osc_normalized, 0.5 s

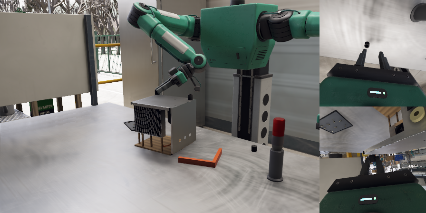R 526 -65 211, 72 -46 -51, 53 85 -2, 19. L 413 607 78, -4 -1 -100, 2 -100 1, 38. Camera 1343 865 438, -64 -73 -24, -75 67 -3

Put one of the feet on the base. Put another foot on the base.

[0.000, 0.000, 0.000, 0.000, 0.000, 0.000, 1.00, -0.013, 0.134, -0.304, 0.001, -0.046, -0.026, 0.31]
